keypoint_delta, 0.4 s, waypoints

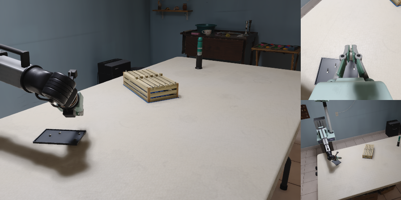R -255 380 914, -2 63 78, 100 0 2, 6. Base. Camera 449, 0 35 94, 100 1 0

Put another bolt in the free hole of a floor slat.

R549446697492557432479557437 B500500500
